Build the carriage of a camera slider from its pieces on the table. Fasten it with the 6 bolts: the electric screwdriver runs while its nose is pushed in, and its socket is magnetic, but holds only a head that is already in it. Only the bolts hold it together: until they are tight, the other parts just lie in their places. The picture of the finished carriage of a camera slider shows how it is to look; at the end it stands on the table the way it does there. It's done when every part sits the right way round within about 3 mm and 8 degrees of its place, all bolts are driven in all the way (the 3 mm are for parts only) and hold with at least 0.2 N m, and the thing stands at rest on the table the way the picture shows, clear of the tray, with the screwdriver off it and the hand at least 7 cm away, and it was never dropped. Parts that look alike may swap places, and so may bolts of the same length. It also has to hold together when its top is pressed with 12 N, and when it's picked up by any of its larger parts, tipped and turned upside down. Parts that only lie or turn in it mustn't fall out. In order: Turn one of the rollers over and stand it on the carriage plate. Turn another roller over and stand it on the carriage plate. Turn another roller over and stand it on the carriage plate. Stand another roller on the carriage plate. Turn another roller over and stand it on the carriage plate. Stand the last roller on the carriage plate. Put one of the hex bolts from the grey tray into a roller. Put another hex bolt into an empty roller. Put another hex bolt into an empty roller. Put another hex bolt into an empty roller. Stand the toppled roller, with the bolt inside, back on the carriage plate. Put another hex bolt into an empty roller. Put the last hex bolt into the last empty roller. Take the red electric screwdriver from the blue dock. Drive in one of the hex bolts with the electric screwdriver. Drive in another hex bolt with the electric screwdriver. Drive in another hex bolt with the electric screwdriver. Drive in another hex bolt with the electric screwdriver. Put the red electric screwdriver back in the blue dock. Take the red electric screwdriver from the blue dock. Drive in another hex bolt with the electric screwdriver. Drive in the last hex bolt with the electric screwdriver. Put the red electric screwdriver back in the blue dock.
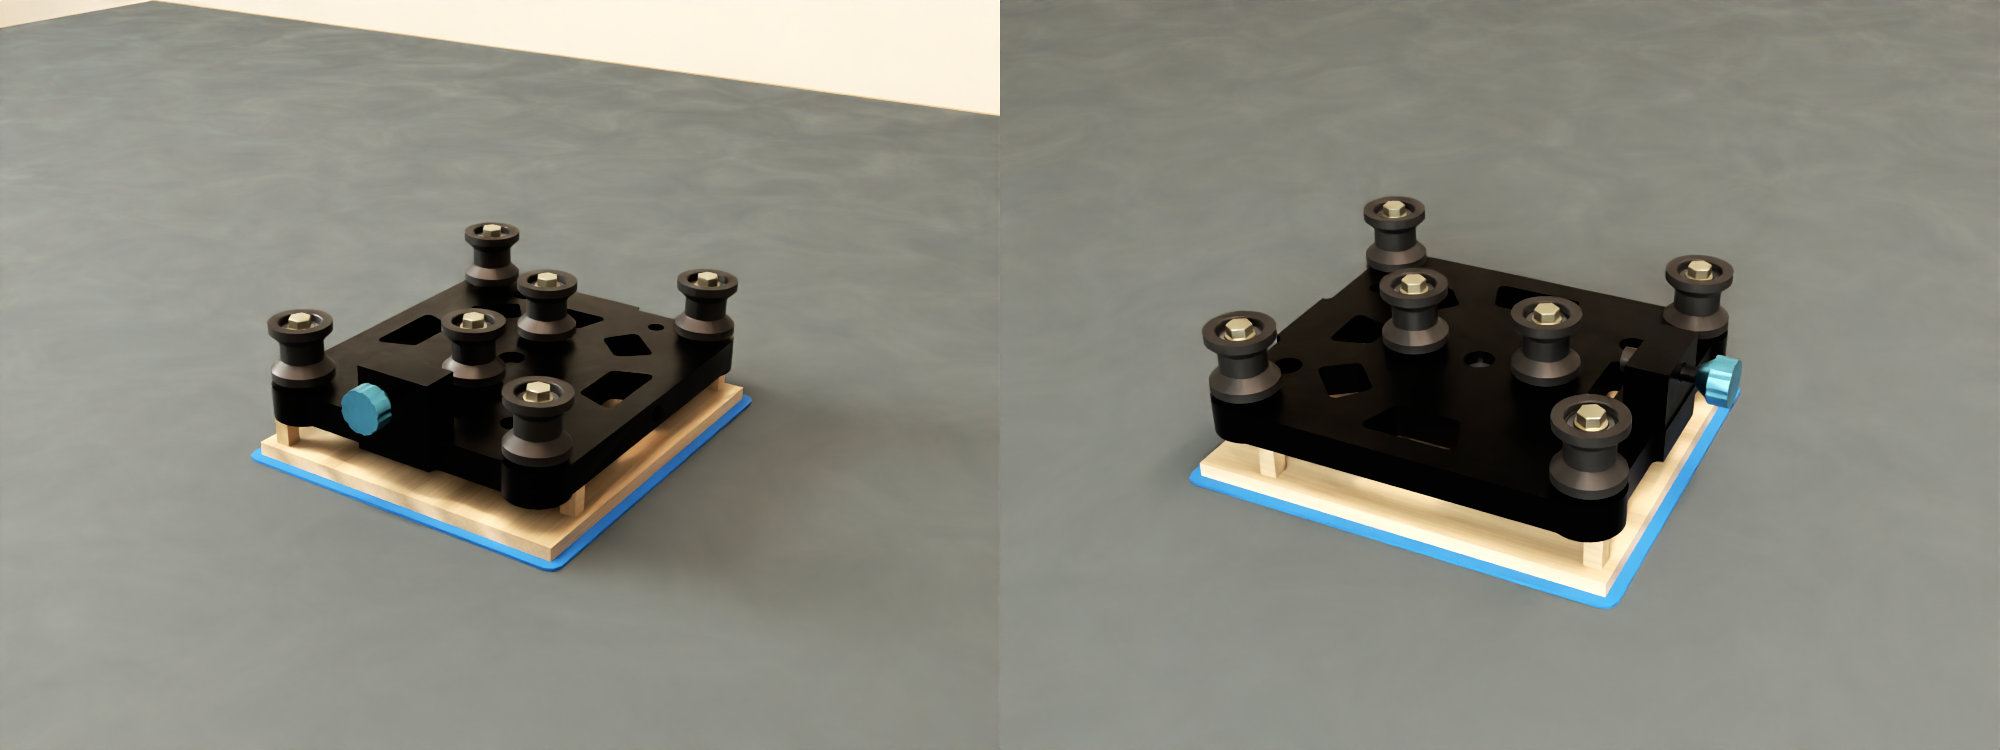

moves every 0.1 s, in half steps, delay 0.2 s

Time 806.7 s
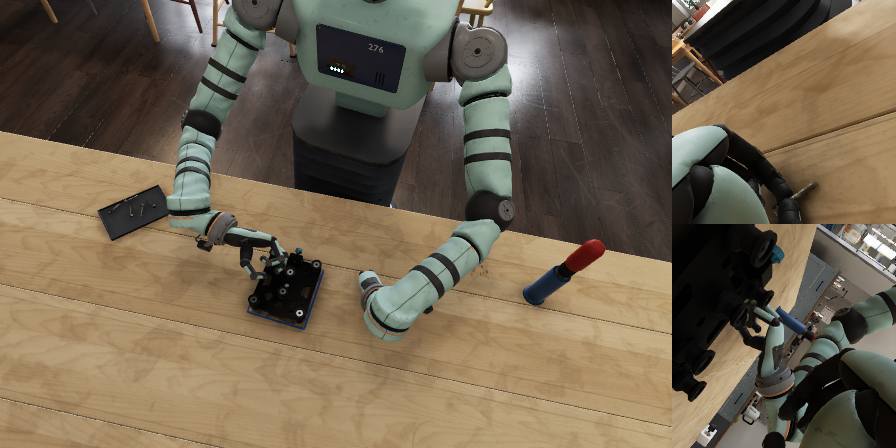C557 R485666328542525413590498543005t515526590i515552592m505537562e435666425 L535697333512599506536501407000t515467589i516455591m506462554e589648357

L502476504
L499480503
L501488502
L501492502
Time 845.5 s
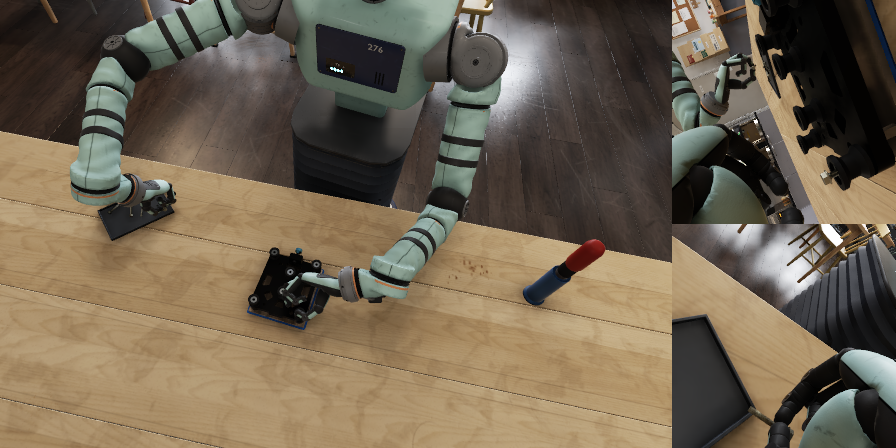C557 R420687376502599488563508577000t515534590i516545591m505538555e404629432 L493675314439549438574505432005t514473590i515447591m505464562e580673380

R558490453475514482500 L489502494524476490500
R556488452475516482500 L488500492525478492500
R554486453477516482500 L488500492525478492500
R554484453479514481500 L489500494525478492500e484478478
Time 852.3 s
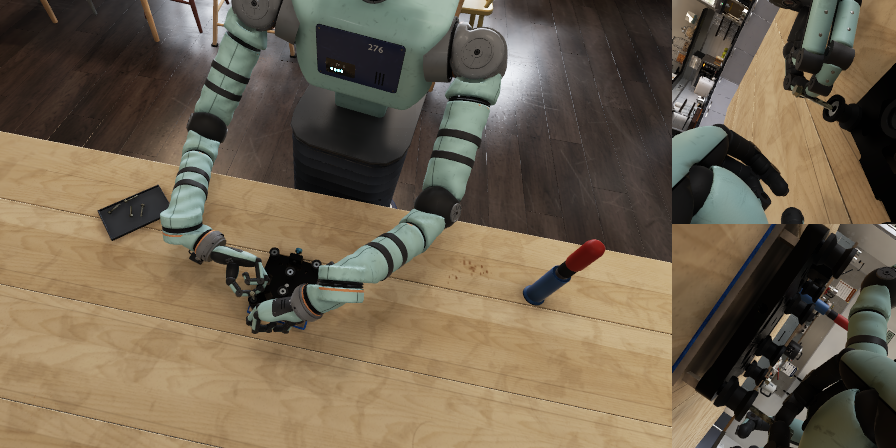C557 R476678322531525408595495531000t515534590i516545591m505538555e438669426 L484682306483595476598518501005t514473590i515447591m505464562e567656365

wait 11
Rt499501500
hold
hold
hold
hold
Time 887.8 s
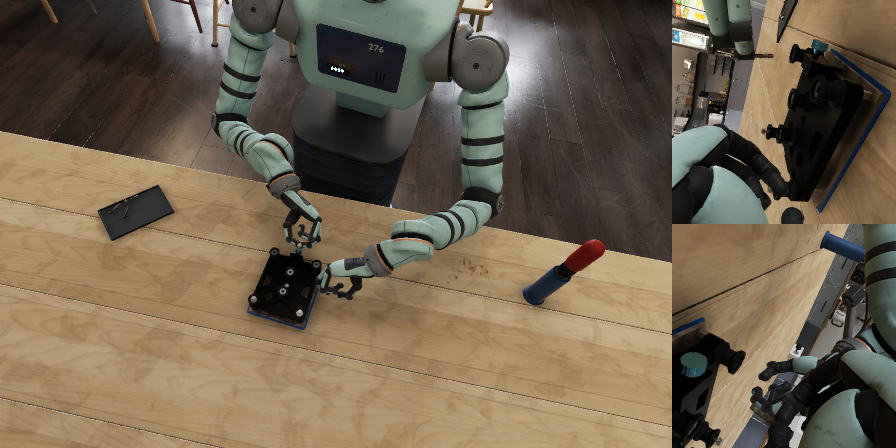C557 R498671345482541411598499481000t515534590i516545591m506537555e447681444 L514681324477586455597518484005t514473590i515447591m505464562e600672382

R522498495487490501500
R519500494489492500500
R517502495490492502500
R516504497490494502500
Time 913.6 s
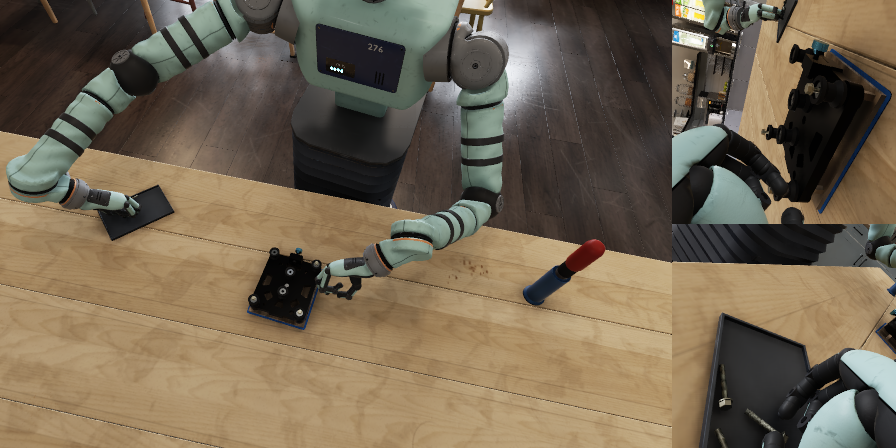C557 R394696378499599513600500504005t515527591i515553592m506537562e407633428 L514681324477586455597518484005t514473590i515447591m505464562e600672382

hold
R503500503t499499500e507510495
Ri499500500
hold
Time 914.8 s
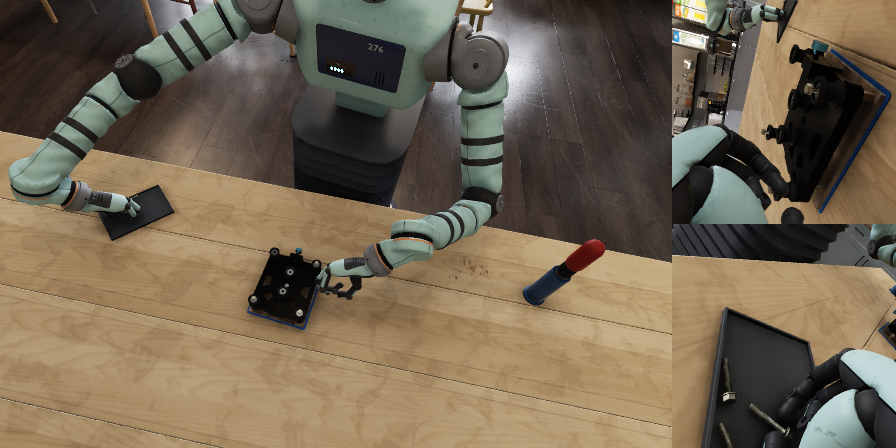C557 R394697378499599512600500504004t515527590i515551592m506537562e409635427 L514681324477586455597518484005t514473590i515447591m505464562e600672382

Rt500503499m500500497
Rt500503500i500498500
Rm500500497
R503498501t500503500i500498500
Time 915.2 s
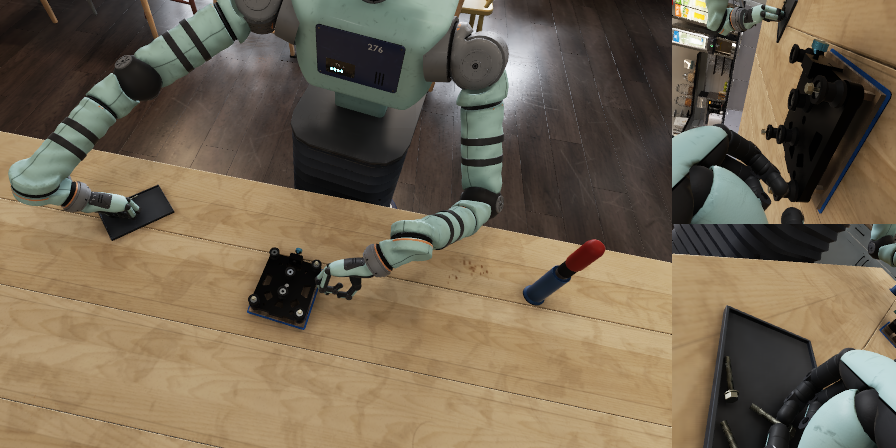C557 R394697378499599513600500504000t515532588i516547590m506537559e409635427 L514681324477586455597518484005t514473590i515447591m505464562e600672382

Ri500497499m500500497
Rt500500501i500500501
Rt499498502i499502502m500501500
Rt500499501i500501501m500500503
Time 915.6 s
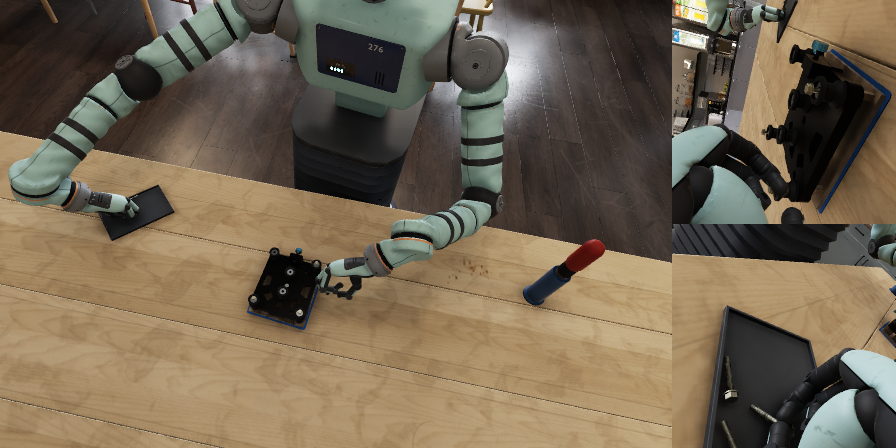C557 R394697378499599513600500504000t515533589i516546590m506537555e409635426 L514681324477586455597518484005t514473590i515447591m505464562e600672382

R503500503t500502499i500498499
Rt500503498i500497498m499500500
Rm500500498
Rt500503499
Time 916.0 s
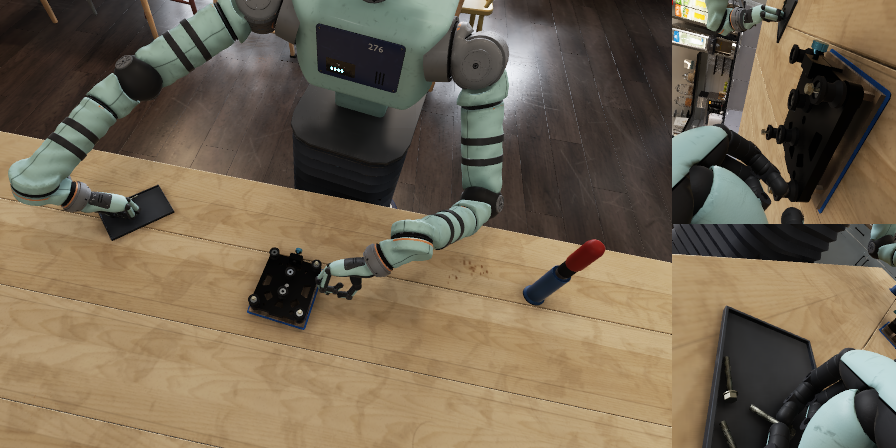C557 R394697378499599513600500504000t515533589i516546590m506537557e409635426 L514681324477586455597518484005t514473590i515447591m505464562e600672382

Ri500497500m500500498
hold
Rm500501498e513522495
hold
Rt500501500i500499500
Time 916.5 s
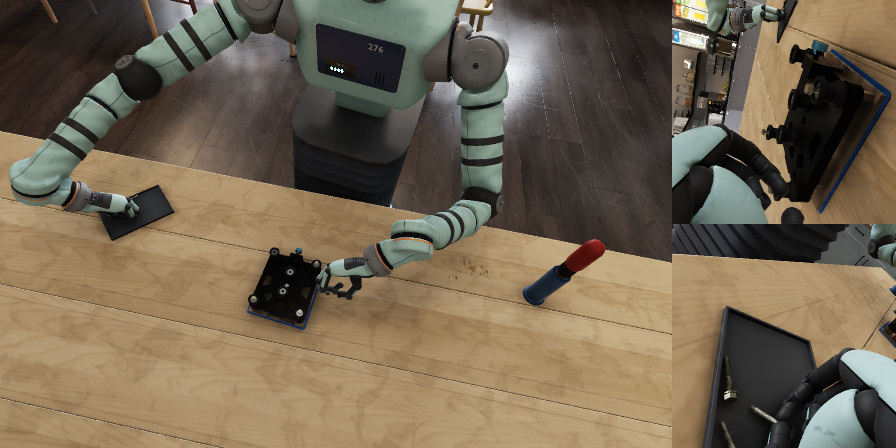C557 R394697378499599513600500504000t515533589i516545590m505537554e409635426 L514681324477586455597518484005t514473590i515447591m505464562e600672382

R502498504m500500501
R502496504
R502492504m500499502
R503484503t500502500
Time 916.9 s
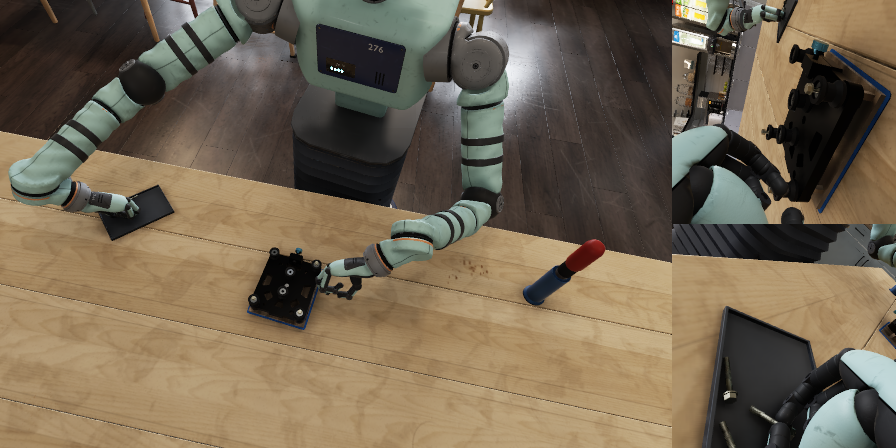C557 R394697378499599513600500504000t515533589i516545591m506538553e410638426 L514681324477586455597518484005t514473590i515447591m505464562e600672382

R503476503
R503474503i500498499
R503476503t501502499
R503482501
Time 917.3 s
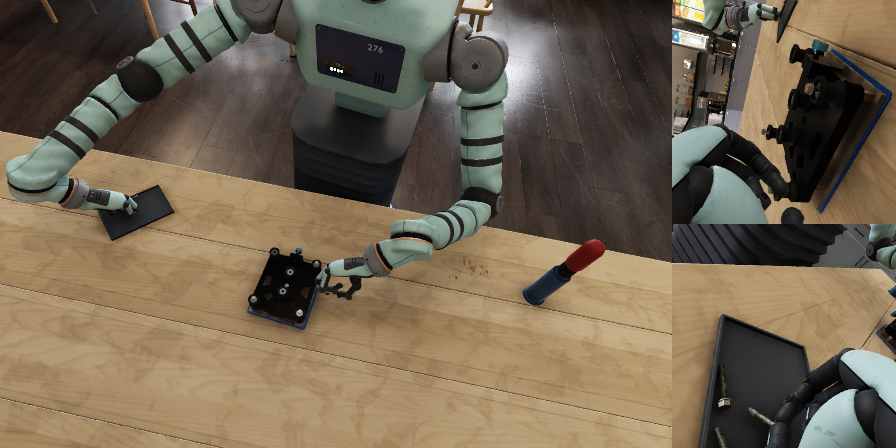C557 R394694378499599513600500504000t515533590i516545591m506537555e409637428 L514681324477586455597518484005t514473590i515447591m505464562e600672382

R503486501
hold
hold
hold
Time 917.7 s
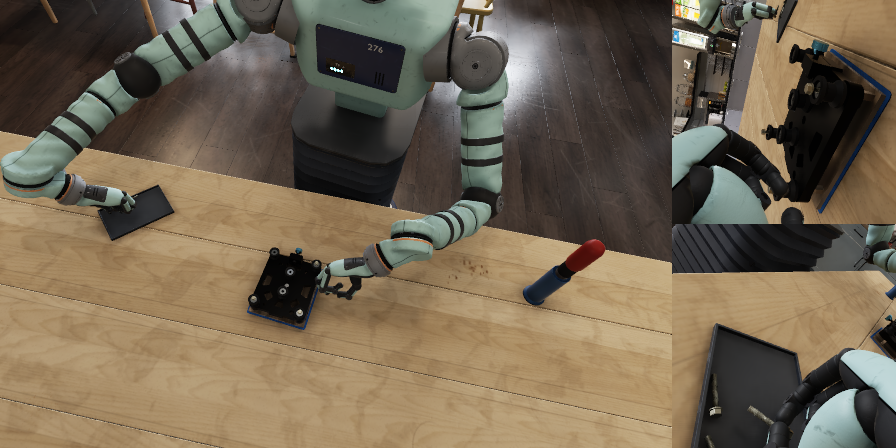C557 R394691378499599513600500504000t515533590i516545591m506537555e408636429 L514681324477586455597518484005t514473590i515447591m505464562e600672382

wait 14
Rt500502499
hold
hold
hold
hold
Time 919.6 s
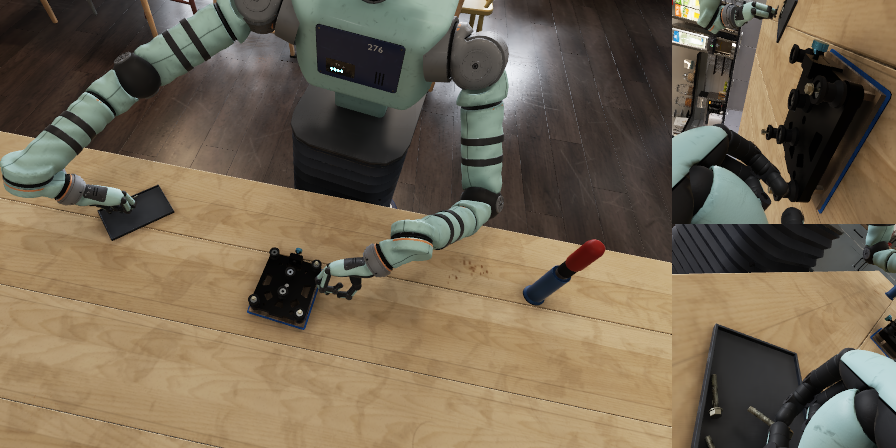C557 R394691378499599513600500504000t515533590i516545591m506537555e408636429 L514681324477586455597518484005t514473590i515447591m505464562e600672382

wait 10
R503492503 L500496500498498501500
R504490500 L496494495499496503500
R512484497496500500500 L486492488501488506500
R523478492494498501500 L476488480500480511500
R539476485491496499500 L466484476500474515500
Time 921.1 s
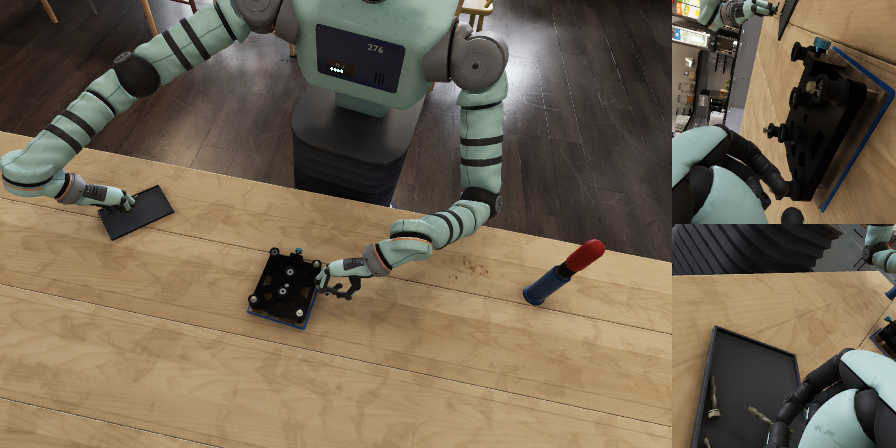C557 R394691378499599513600500504000t515533590i516545591m506537555e407635429 L514681324477586455597519486005t514473590i515447591m505464562e600673382

R553476477487494499500 L461484471500470515500
R563478469484492498500 L464484472497470514500
R570480466483492496500 L470486476497474512500
R574480464481492495500 L480488484498482510500
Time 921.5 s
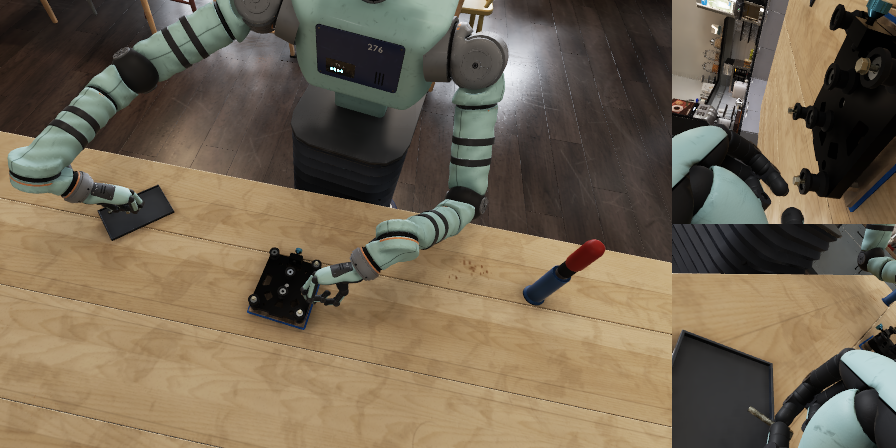C557 R400687375499600507600501506000t515533590i516545591m506537555e406636434 L508679319477585452596526501005t514473590i515447591m505464562e590675383

R576480465479492496500 L489492494498490505500
R578480464479492496500
R578482464481490495500
R576484465481490495500
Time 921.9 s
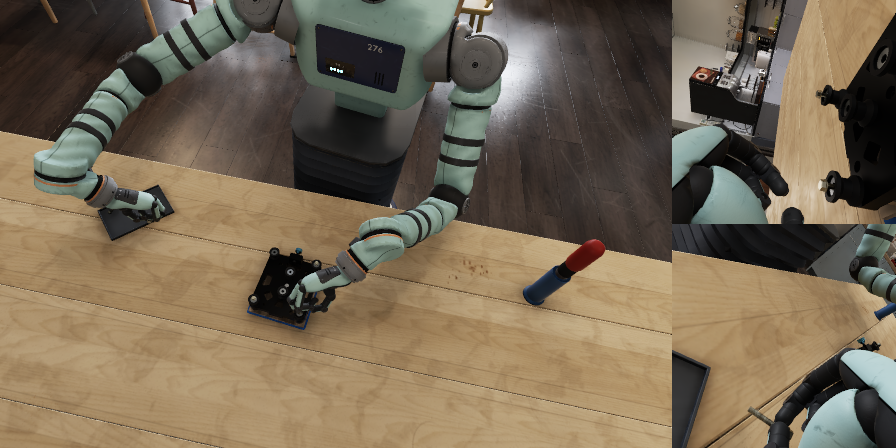C557 R415683366500600494599500513000t515533590i516545591m506537555e407639434 L502677314479583448593534516005t514473590i515447591m505464562e583677386

R575484466481492495500
R573484467478494494500
R571484468475494493500
R565484470473494492500
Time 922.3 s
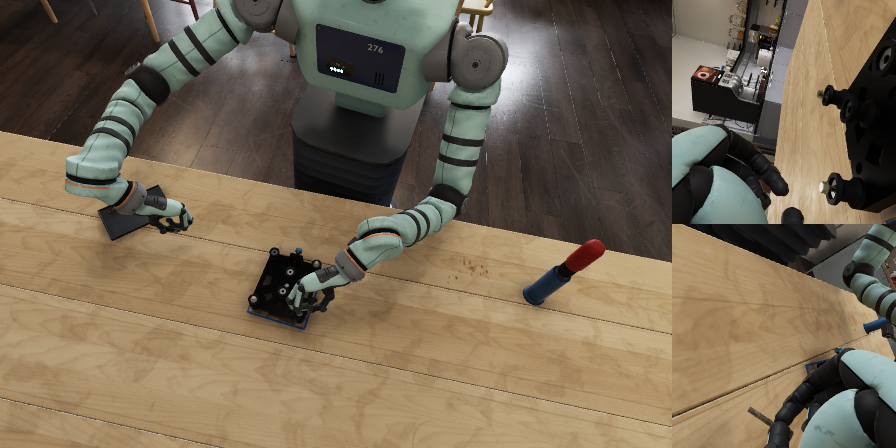C557 R432680358504598479598500520000t515533590i516545591m506537555e410644431 L502677314479582447592534517005t514473590i515447591m505464562e582677386

R562484471468496492500
R561486474468498492500
R559488475467498490500
R559488475466498491500
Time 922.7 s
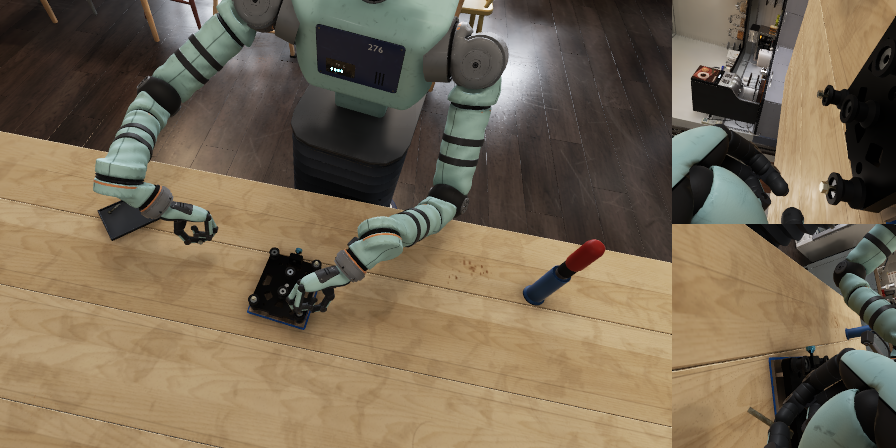C557 R448676349511590458597499524000t515533590i516545591m506537555e416651430 L502677314479582447592534517005t514473590i515447591m505464562e582677386

R559490475466498491500
R559490475466498491500
R558488473466498491500e555544496
R554490475467498490500
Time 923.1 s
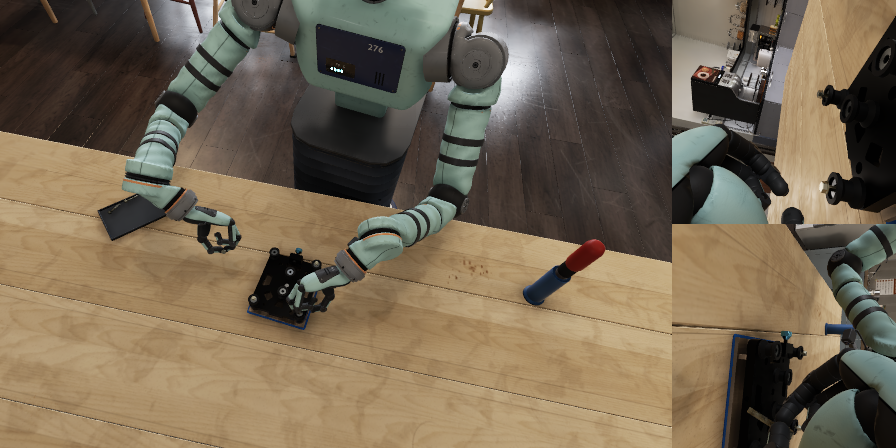C557 R461674342518576438597499526000t515533590i516545591m506537555e423660430 L502677314479582447592534517005t514473590i515447591m505464562e582677386

R551490478470498491500
R548490480473498492500
R544492481473498492500
R540494483475498491500
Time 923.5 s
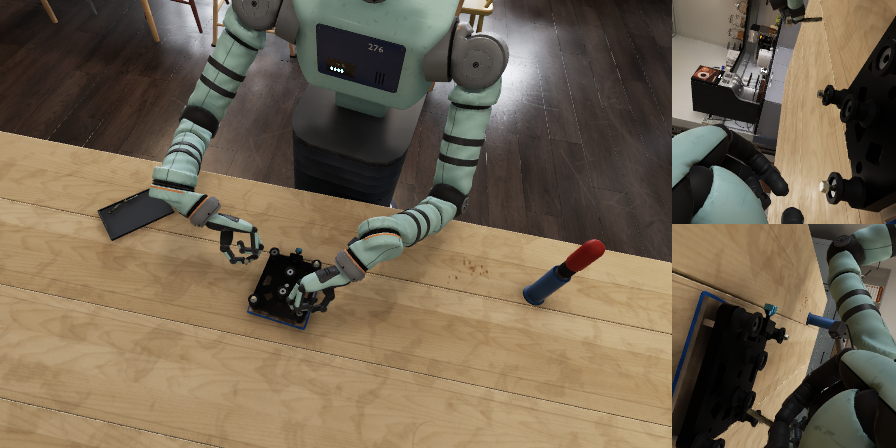C557 R472672337523560423596499528000t515534589i516545591m506537555e434668430 L502677314479582447592534517005t514473590i515447591m505464562e582677386

R539492483477500492500
R537494484480500493500
R535496485480498493500
R531500487482498494500i501497499
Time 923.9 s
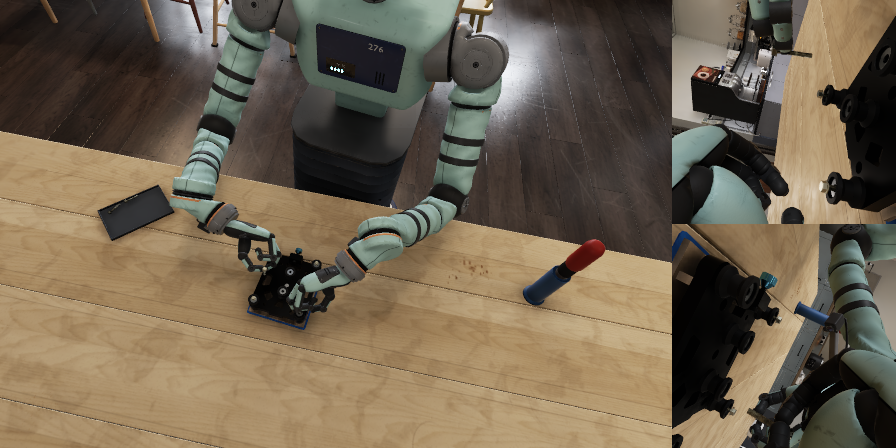C557 R482670331528541413596499530000t515534589i516545591m506537555e443673429 L502677314479582447592534517005t514473590i515447591m505464562e582677386

R526504489485500496500e516504497
R519512494488500497500e503502501
R510518498
R504518500497500499500e496500502
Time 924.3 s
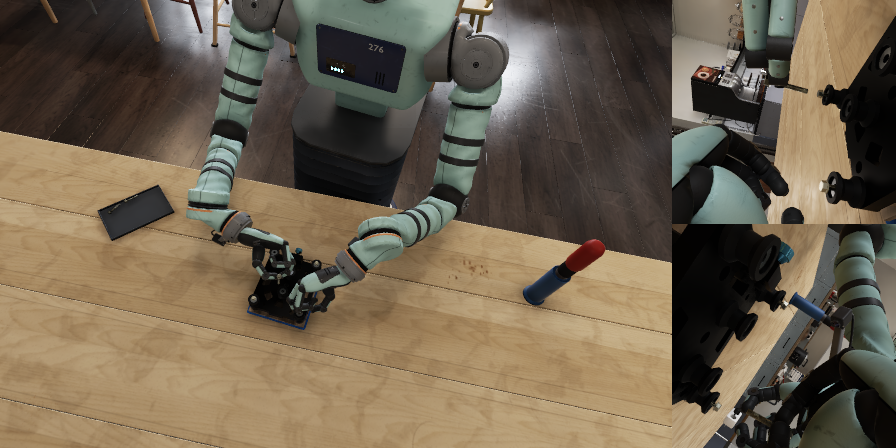C557 R489670328530528409595498531000t515534589i516545591m506537555e450675429 L502677314479582447592534517005t514473590i515447591m505464562e582677386

R503514501
R501510502
Ri500498498
hold
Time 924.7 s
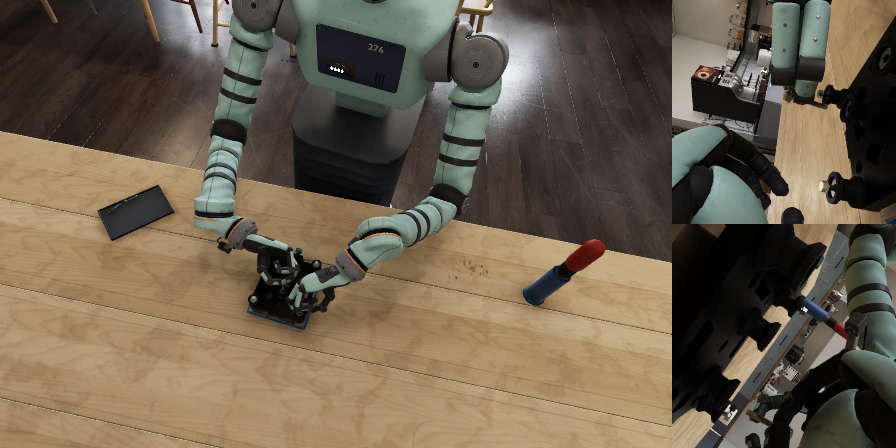C557 R491674327530525408595498531000t515534589i516545591m506537555e449676430 L502677314479582447592534517005t514473590i515447591m505464562e582677386

R501498502
Rt500502500
hold
hold
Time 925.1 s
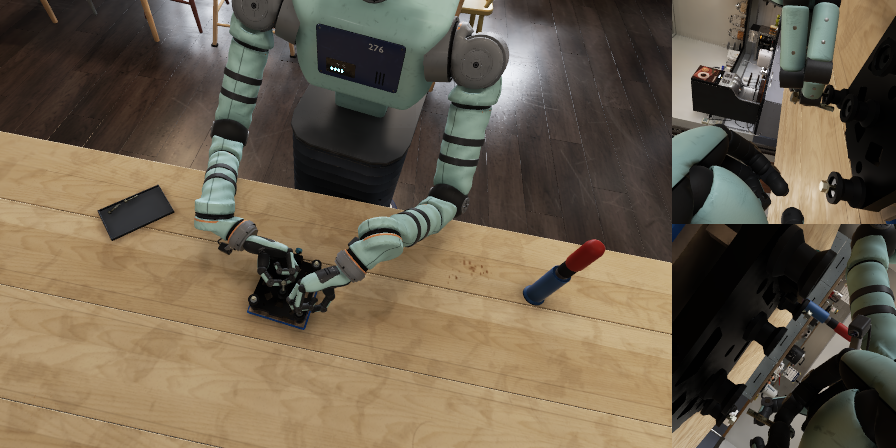C557 R491675327530525408595498531000t515534589i516545591m506537555e450676430 L502677314479582447592534517005t514473590i515447591m505464562e582677386

hold
hold
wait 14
Rt501502499
hold
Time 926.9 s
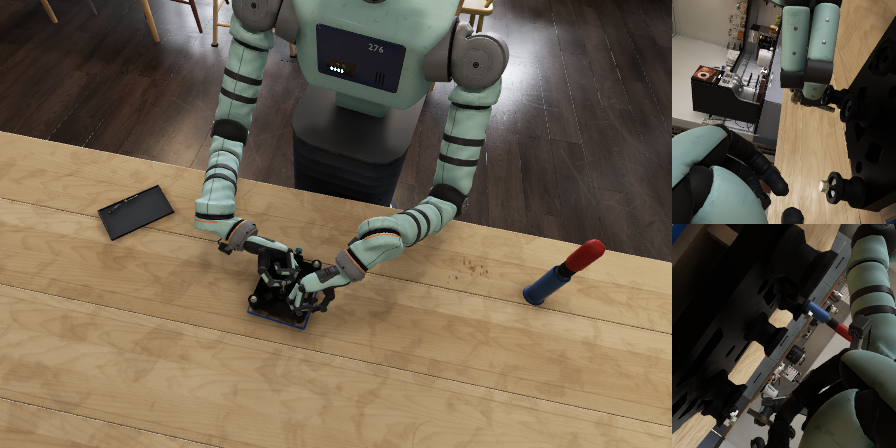C557 R491676327530525408595498531000t515534590i516545591m506537555e450676430 L502677314479582447592534517005t514473590i515447591m505464562e582677386

hold
hold
hold
hold
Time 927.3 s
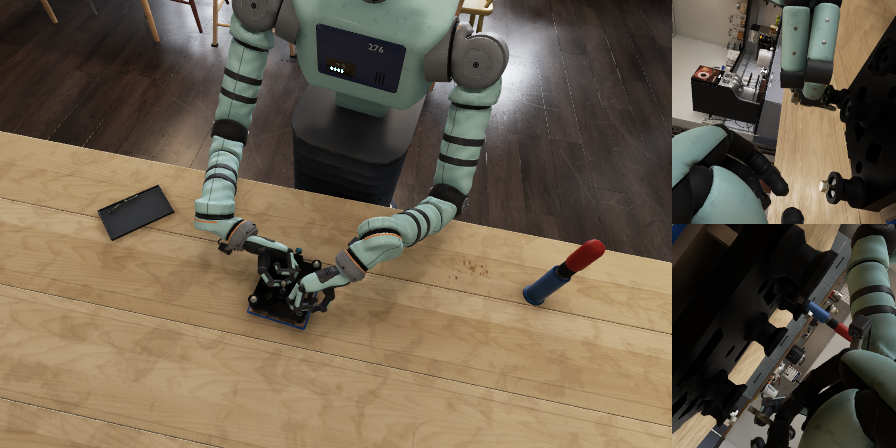C557 R491676327530525408595498531000t516534590i516545591m506537555e450676430 L502677314479582447592534517005t514473590i515447591m505464562e582677386

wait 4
R499498503502500499500
R499500503506500498500
R499502503509500496500
R497502503509500496500
R497500503507500497500
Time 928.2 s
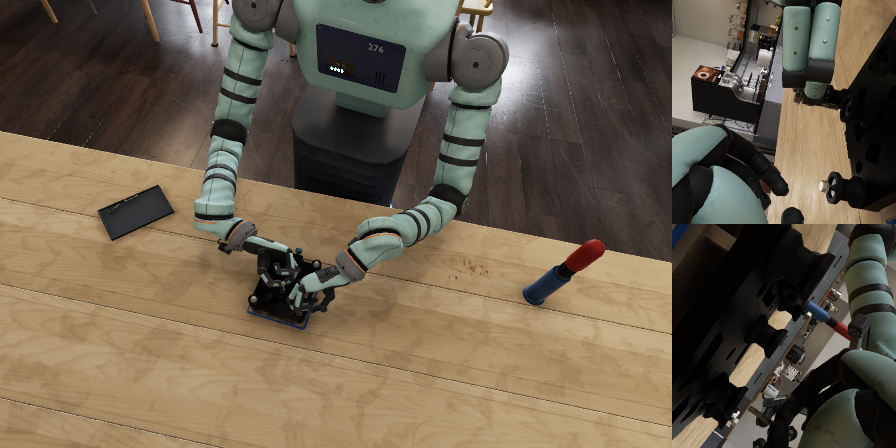C557 R491676327531527409595496531000t516534590i516545591m506537555e449676430 L502677314479582447592534517005t514473590i515447591m505464562e582677386

R499500503
R501500502502500499500t500502499
hold
hold
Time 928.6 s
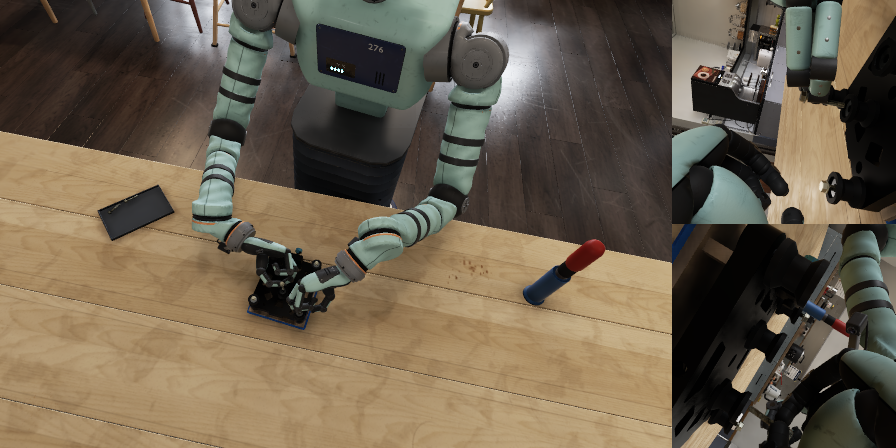C557 R490677328531530410595493530000t516534590i516545591m506537555e448675430 L502677314479582447592534517005t514473590i515447591m505464562e582677386

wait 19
Ri500498499
hold
hold
hold
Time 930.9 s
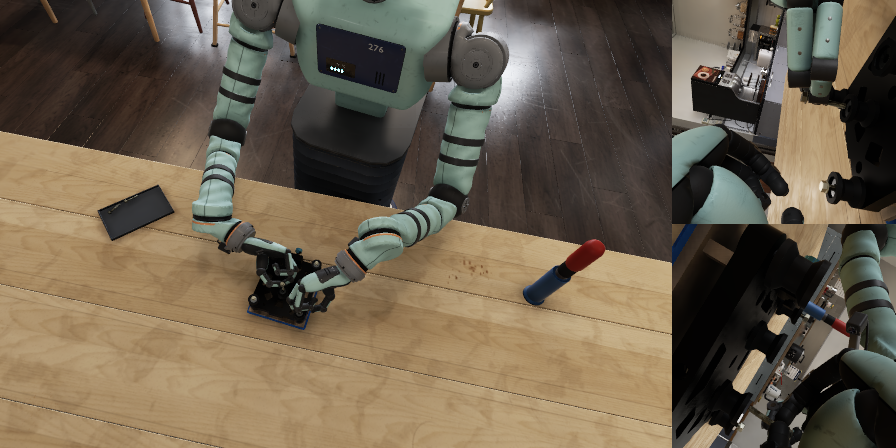C557 R490677327531531410595493530000t516534590i516545591m506537555e448675430 L502677314479582447592534517005t514473590i515447591m505464562e582677386

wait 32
R500498500
hold
R498500501
R498500501
R500500500
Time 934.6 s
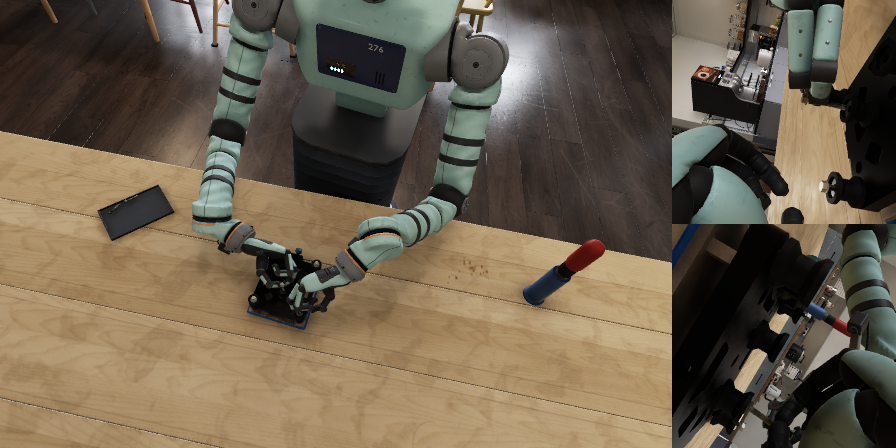C557 R490678327531531410595493530000t515534590i516545591m506537555e448675429 L502677314479582447592534517005t514473590i515447591m505464562e582677386

R501502502
R501502502
R501502502
hold
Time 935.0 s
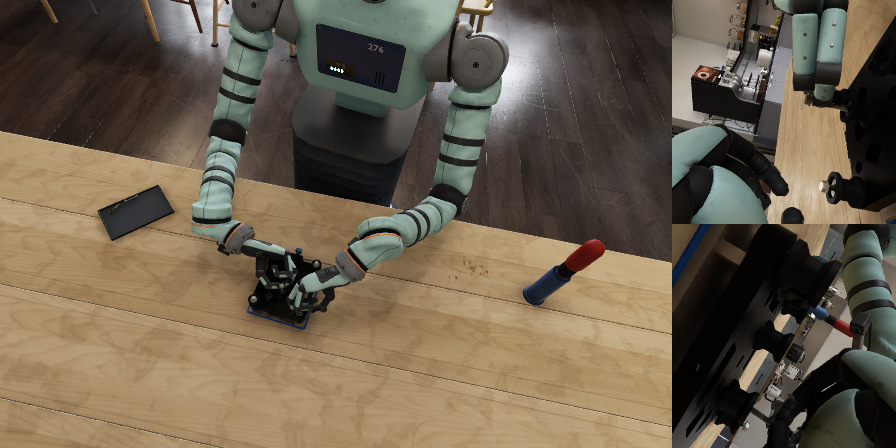C557 R490678327531531410595493530000t515534590i516545591m506537555e449675429 L502677314479582447592534517005t514473590i515447591m505464562e582677386

hold
hold
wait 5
R501500502
R501502502
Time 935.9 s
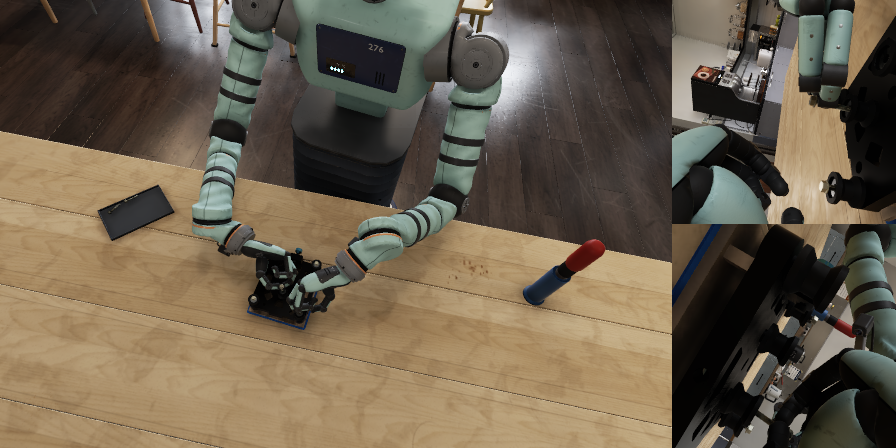C557 R490679327531531410595493530000t515534590i516545591m506537555e449675429 L502677314479582447592534517005t514473590i515447591m505464562e582677386

R501502502
R501504502
R501504502
R501502502
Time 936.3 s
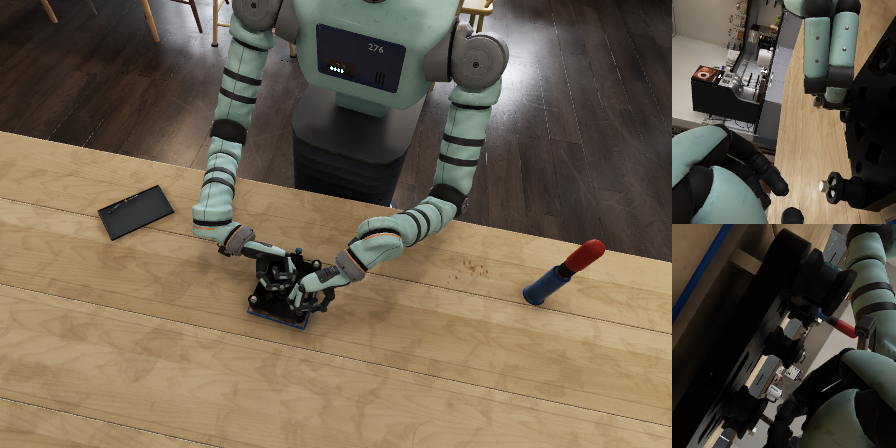C557 R490680327531531410595493530000t515534590i516545591m506537555e449675429 L502677314479582447592534517005t514473590i515447591m505464562e582677386

R502502504
hold
R501498502
hold
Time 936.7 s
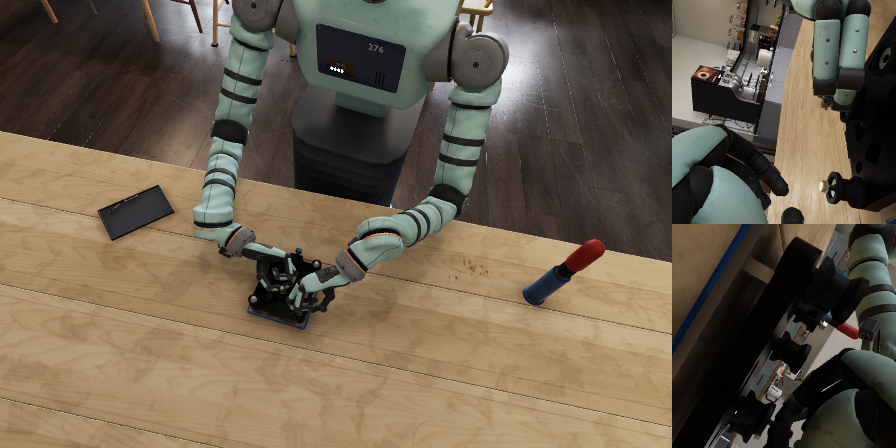C557 R490682327531531410595493530000t515534590i516545591m506537555e450676430 L502677314479582447592534517005t514473590i515447591m505464562e582677386

hold
hold
hold
Rt499502499
Rm500500501
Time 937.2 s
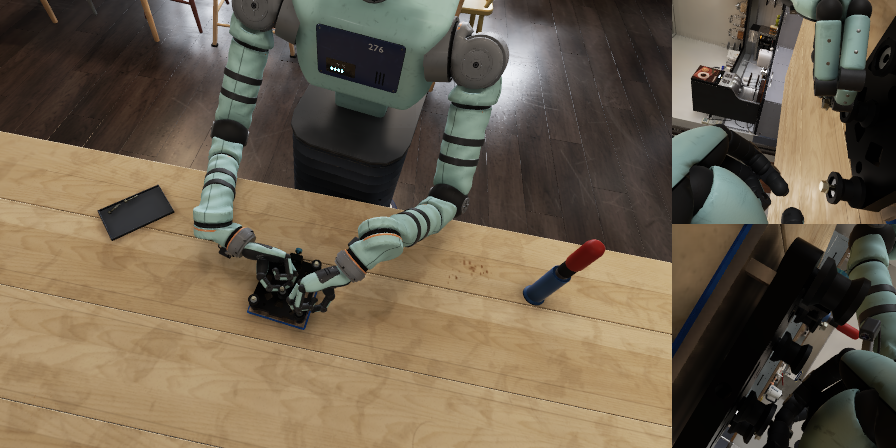C557 R490682327531531410595493530000t515534590i516545591m506537555e450676430 L502677314479582447592534517005t514473590i515447591m505464562e582677386

Rt500501500i500499500
Rt501500500i500499500m500500499
Rt501499500i500501500m500500499
hold
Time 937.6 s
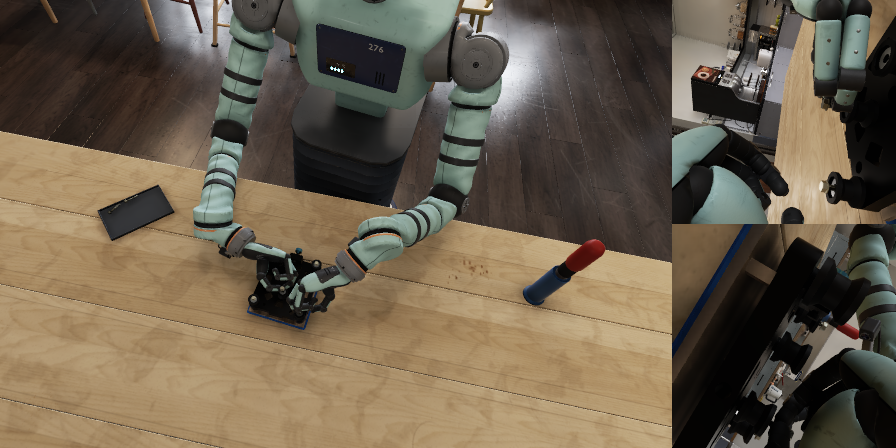C557 R490682327531531410595493530000t515534590i516545591m506537556e450676430 L502677314479582447592534517005t514473590i515447591m505464562e582677386

Rt500499500
Ri500501500m500500503
Rt499497500i499503500m500500505
Rm500500505
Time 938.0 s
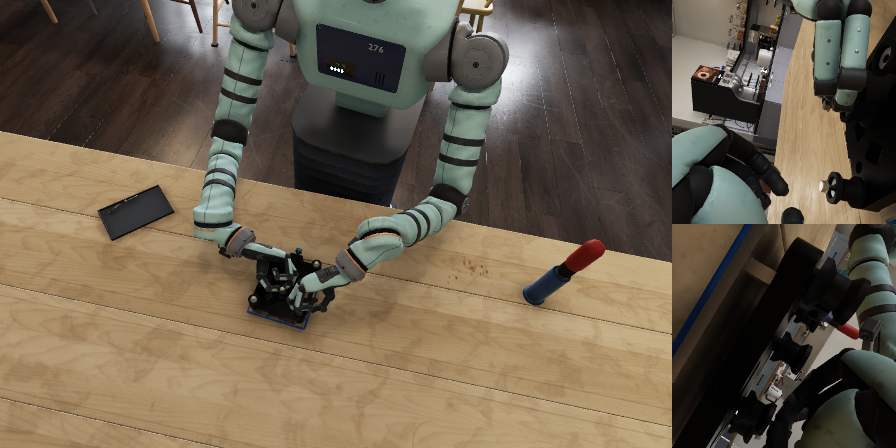C557 R490682327531531410595493530000t516533590i516546591m506537555e450676430 L502677314479582447592534517005t514473590i515447591m505464562e582677386

Ri500502500m500500504
hold
Rm500500502
hold
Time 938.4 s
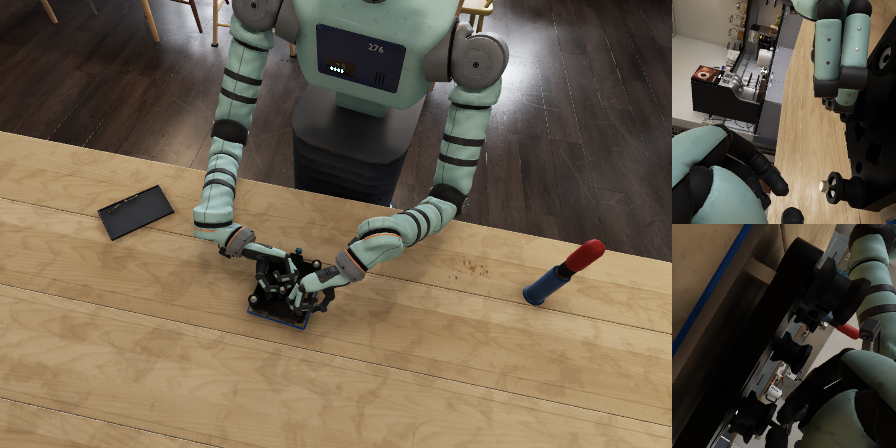C557 R490682327531531410595493530000t515530590i515549591m506536561e450676430 L502677314479582447592534517005t514473590i515447591m505464562e582677386

hold
hold
Rt500498500i500502500
hold
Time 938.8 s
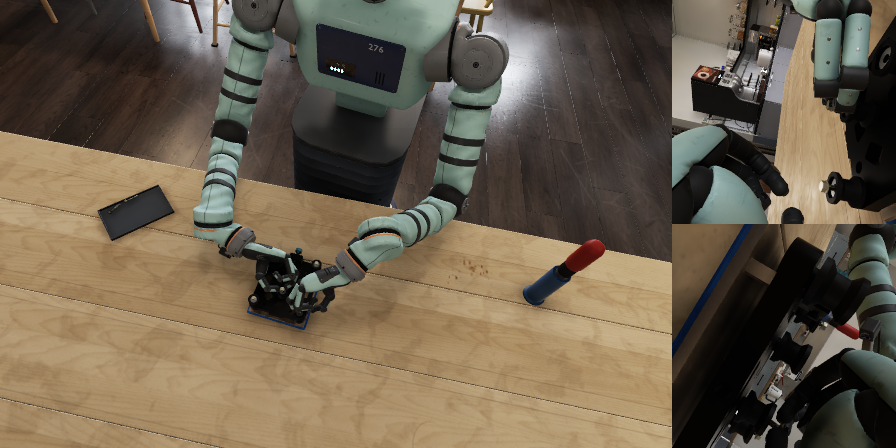C557 R490682327531531410595493530000t515530590i516549591m506536562e450676430 L502677314479582447592534517005t514473590i515447591m505464562e582677386

hold
hold
Rt500498500i499501500
hold
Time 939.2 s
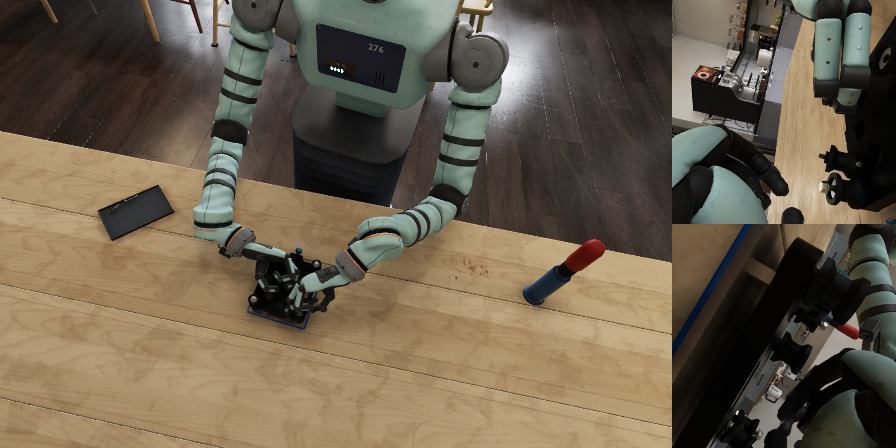C557 R490682327531531410595493530003t515528590i515551591m506536562e450676430 L502677314479582447592534517005t514473590i515447591m505464562e582677386

hold
Ri500501500
hold
R501494502
R501488502
R501482502
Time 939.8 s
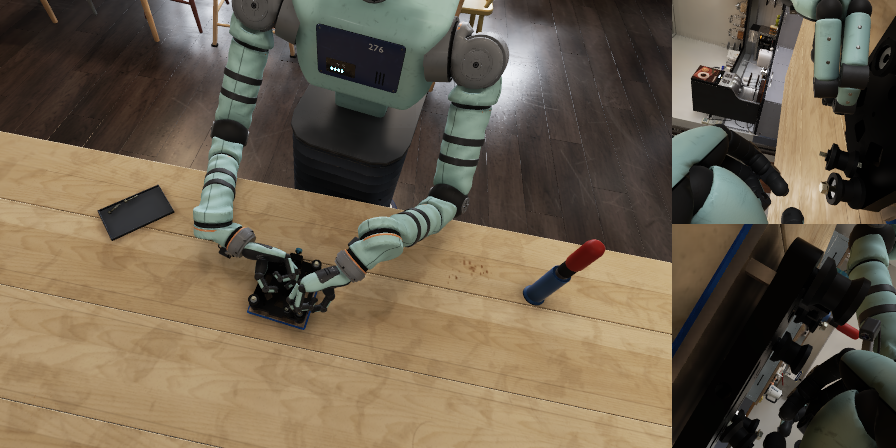C557 R490682327531531410595493530005t515526590i515552592m506536562e450676430 L502677314479582447592534517005t514473590i515447591m505464562e582677386

R501474502
R501466502
R501468502
R501476502
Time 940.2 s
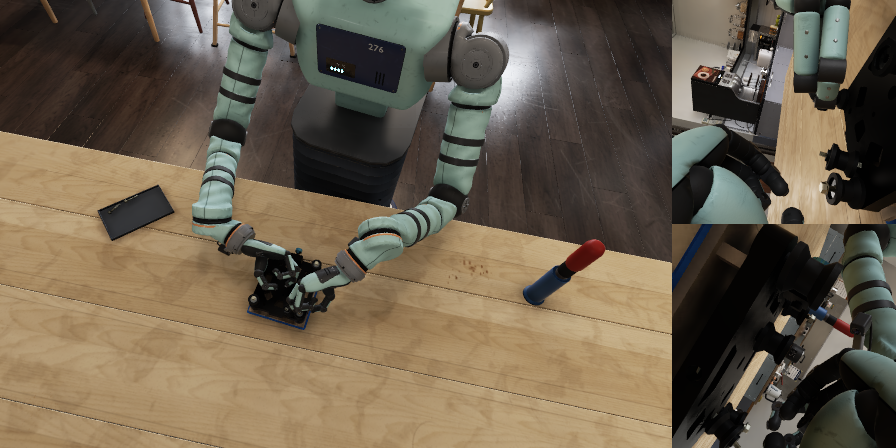C557 R490679327531531410595493530005t515526590i515553592m506536562e449675429 L502677314479582447592534517005t514473590i515447591m505464562e582677386

R501486502
R501492502
hold
hold
